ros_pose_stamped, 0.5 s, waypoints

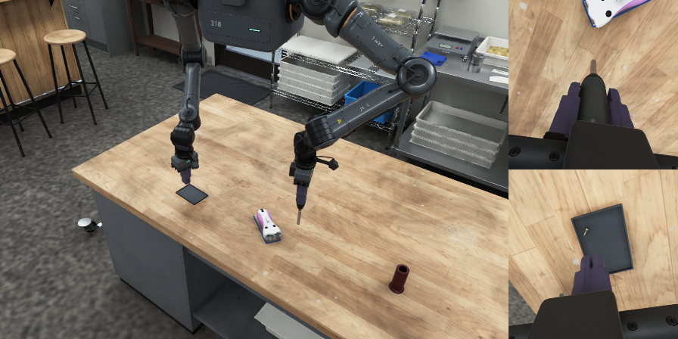R 172 -188 84, -1 -5 -100, -93 36 -1, 2. L 214 302 218, 0 0 -100, -99 -15 0, 32. Base. Camera 1221 581 1077, -73 -33 -59, -42 91 2
right_pose: {position: {x: 0.1724, y: -0.1876, z: 0.0838}, orientation: {x: 0.566, y: -0.824, z: 0.016, w: 0.019}}
right_gripper: {position: 0.0016}
left_pose: {position: {x: 0.2139, y: 0.3015, z: 0.2183}, orientation: {x: -0.758, y: 0.653, z: -0.001, w: 0.002}}
left_gripper: {position: 0.0320}
base: {forward: 0.0000, left: 0.0000, turn_left: 0.000}

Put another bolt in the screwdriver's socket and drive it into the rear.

right_pose: {position: {x: 0.1724, y: -0.1876, z: 0.1058}, orientation: {x: 0.568, y: -0.823, z: 0.013, w: 0.021}}
right_gripper: {position: 0.0000}
left_pose: {position: {x: 0.2145, y: 0.3016, z: 0.2183}, orientation: {x: -0.758, y: 0.653, z: -0.002, w: 0.002}}
left_gripper: {position: 0.0220}
base: {forward: 0.0002, left: 0.0000, turn_left: 0.000}
